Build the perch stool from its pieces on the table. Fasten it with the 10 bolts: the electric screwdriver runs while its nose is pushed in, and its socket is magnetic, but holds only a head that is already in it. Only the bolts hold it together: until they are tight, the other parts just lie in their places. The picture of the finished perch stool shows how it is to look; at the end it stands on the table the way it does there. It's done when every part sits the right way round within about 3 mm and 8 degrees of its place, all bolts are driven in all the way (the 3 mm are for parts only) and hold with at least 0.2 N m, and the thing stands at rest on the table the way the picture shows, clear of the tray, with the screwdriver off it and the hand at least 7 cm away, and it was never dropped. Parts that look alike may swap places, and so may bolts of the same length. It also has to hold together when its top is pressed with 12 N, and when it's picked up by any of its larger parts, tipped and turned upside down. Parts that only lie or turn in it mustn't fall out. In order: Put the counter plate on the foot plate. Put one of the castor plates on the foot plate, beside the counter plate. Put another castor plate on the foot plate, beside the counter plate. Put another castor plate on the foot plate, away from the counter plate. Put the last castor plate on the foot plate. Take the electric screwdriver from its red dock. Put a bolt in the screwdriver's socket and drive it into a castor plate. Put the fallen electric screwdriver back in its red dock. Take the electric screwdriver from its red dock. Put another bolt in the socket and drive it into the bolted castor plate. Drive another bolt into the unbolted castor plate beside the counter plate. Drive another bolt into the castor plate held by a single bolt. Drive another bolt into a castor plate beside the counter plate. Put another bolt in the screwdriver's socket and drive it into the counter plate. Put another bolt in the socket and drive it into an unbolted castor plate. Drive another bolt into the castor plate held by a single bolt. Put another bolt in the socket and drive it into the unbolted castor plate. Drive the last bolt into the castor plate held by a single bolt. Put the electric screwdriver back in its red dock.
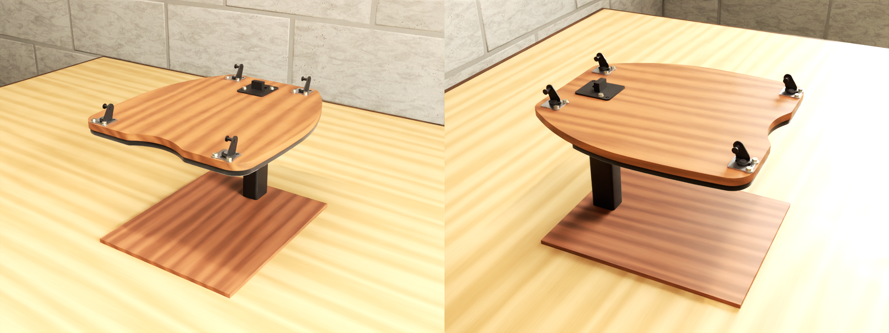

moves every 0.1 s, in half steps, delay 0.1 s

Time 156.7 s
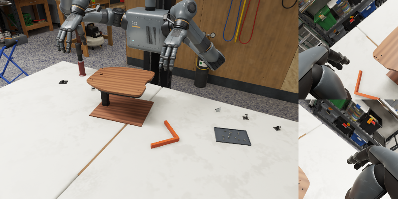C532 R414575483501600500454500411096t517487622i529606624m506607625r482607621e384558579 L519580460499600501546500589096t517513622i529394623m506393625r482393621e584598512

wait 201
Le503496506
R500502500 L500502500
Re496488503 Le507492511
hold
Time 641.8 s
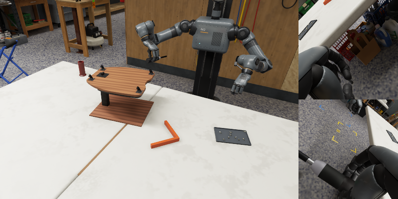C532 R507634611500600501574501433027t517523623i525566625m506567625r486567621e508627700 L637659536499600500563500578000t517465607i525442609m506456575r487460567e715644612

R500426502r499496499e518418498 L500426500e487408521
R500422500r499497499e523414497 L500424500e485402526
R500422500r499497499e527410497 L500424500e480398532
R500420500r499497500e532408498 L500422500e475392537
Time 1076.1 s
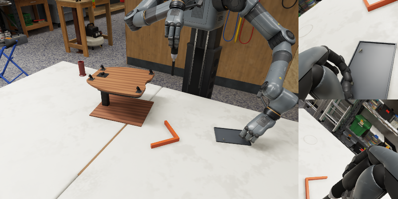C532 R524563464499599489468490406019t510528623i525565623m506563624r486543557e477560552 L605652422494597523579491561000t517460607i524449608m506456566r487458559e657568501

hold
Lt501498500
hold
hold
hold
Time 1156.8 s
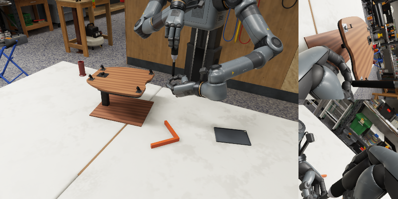C532 R524564463497600492468492406017t508530622i525566624m506563624r486543557e490570551 L524602464468491594581445522000t517459607i524448609m506456567r487458559e629570477

R507498505
R509498507t510533486
R504498502
R496498498 Lt503497498
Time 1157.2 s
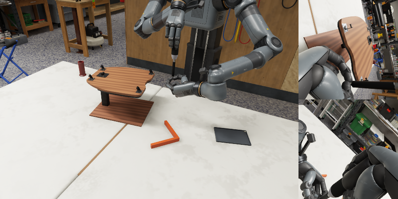C532 R525564463496600492468491406017t508530622i525566624m506563624r486543557e490570551 L525602464468491594581445522000t516459607i524448609m506456567r487458559e629570477

R493498495
R493500495
R498498500 Lt502497499
R503498506
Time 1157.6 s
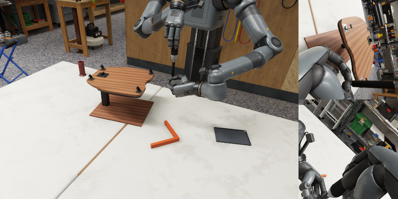C532 R524564462497600492468492406017t508530622i525566624m506562624r486543557e490569551 L524603463468491594581445522000t517459607i524448609m506456567r487458559e629570477

R507498509
R507498509
R501498504
R496500498
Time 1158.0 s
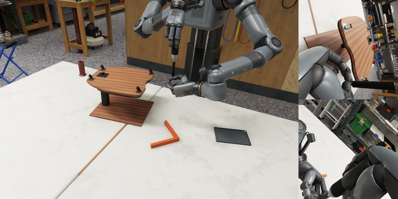C532 R525564464497600492468491406017t509530622i525566624m506563624r486543557e490570552 L524603464468491594581445522000t517459607i524448609m506456567r487458559e629570477

R493500495 Li500504497
R492498497t509533486
R496498501
R503498504
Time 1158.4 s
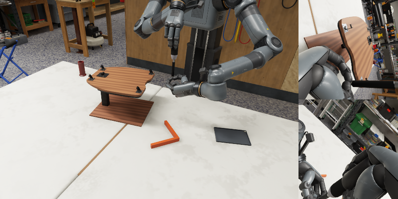C532 R523564463497600492468492406017t509530622i525566624m506562624r486543557e490570552 L524602463468491594581445522000t517459607i524448609m506456567r487458559e629570477

R505498505
R505498505
R504498500
R500500498500498500500
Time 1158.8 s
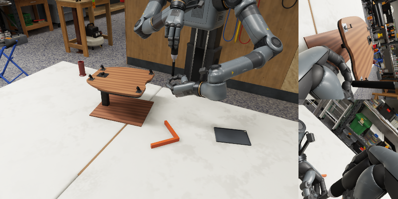C532 R524564463497600492468491406017t509530622i525566624m506563624r486543557e490570552 L524602464468491594581445522000t517459607i524448609m506456567r487458559e629570477

R498498498500484500500
R498498500500470500500
R498498502500464498500
R498498502500464498500
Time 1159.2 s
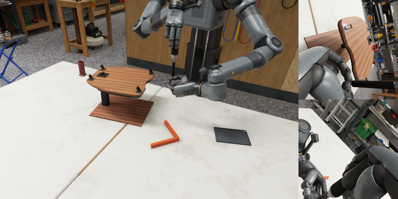C532 R524564463498600492483491402017t509530622i525566624m506563624r486543557e487570554 L524603464468491594581445522000t517459607i524448609m506456567r487458559e629570477

R500498500500464500500
R500496500500464500500
R500498500500464500500
R500498500500464498500
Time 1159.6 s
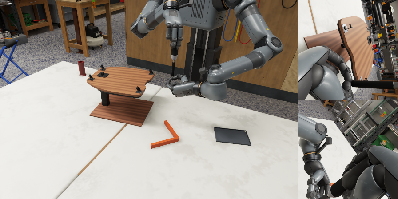C532 R524564463500600492511492401017t509530622i525566624m506563624r486543557e484570556 L524602464468491594581445522000t517459607i524448609m506456567r487458559e629570477

R498498502500466498500
R498498502500466500500 Lt502497498
R500498500500464500500
R500500500500464498500
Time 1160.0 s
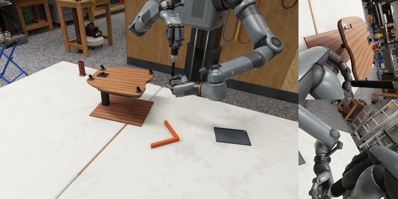C532 R524564463502600492537492408017t509530622i525566624m506563624r486543557e482569556 L524602464468491594581445522000t517459607i524448609m506456567r487458559e629570477

R500500500500464498500
R500498500502464500500
R500498500502464500500
R500500500500464498500
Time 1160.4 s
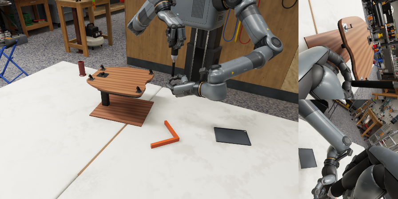C532 R525564463505600493562492422017t509530622i525566624m506563624r486543557e480565555 L524603464468491594581445522000t517459607i524448609m506456567r487458559e629570477

R500500500500466498500
R500500500502464500500
R500498500502464500500 L500498500
R500498500500464500500
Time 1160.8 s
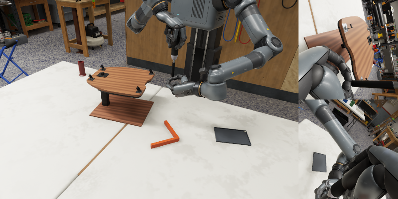C532 R525564463506600495581492442017t508530622i525566624m506563624r486543557e480561552 L524603464468491594581445522000t517459607i524448609m506456567r487458559e629570477

R500500500500464500500
R500500500502466500500
R500498500502466500500
R500498502502464500500
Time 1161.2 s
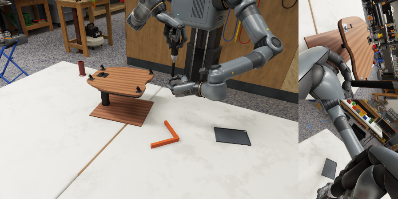C532 R525564463508600497594492466017t508530622i525566624m506563624r486543557e481556547 L524603464468491594581445522000t517459607i524448609m506456567r487458559e629570477

R500500502502464500500
R500500500502466500500
R500500500502480500500
hold
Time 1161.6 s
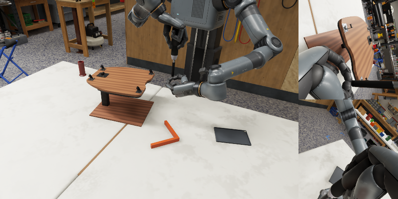C532 R525564463509600499599491491017t508530622i525566624m506563624r486543557e483551543 L524603464468491594581445522000t517459607i524448609m506456567r487458559e629570477

R500498502
R500498502500500500500
hold
hold
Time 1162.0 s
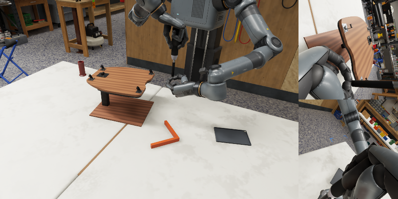C532 R525564463509600499599491492017t508530622i525566624m506563624r486543557e483551543 L524603464468491594581445522000t517459607i524448609m506456567r487458559e629570477

Re527518493
L500500500
Ri499485494 L502502500i500503498
L500504502t501498499
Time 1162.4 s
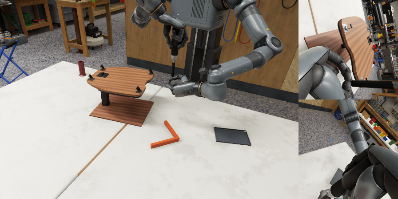C532 R525564463509600499599491492017t508530622i525566624m506563624r486543557e487553542 L524603463468491594581445522000t517459607i524448609m506456567r487458559e629570477

L500506502m500500501r500500501
Ri499485495 L502510500i500502499
L502512502t501499500m500500502r500500502
L500512502m500500502
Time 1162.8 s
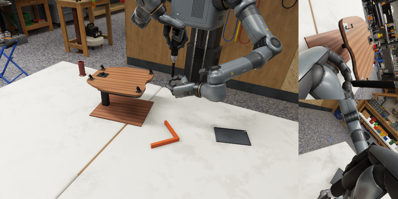C532 R525565463509600499599491492017t508530622i525566623m506563624r486543557e487554542 L524604464468491594581445522000t518460607i524449609m506456567r487458560e629571478

L500510502t500499499
L500506502m500500501r500501501
Lm500500501
Lt500499500m500500501
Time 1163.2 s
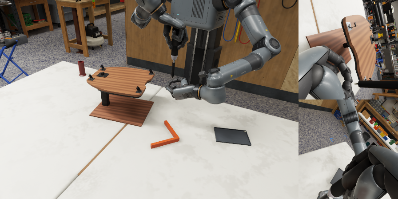C532 R525565463509600499599491492017t508530622i525566624m506562624r486543557e487553542 L524606464468491594581445522000t518459607i524450608m506456570r487459562e628571478

L500500500r500500501
Lm500500501
hold
R500498502
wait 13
Le494522517
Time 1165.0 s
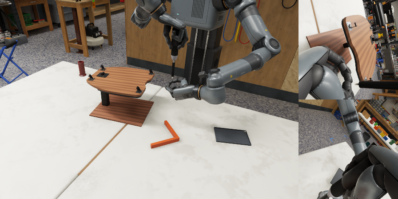C532 R525565463509600499599491492017t508530622i525566624m506562624r486543557e487553542 L524606464468491594581445522000t518459607i524450608m506456571r487459563e628571478

Le488540533
Le483544538
Le481540536
hold
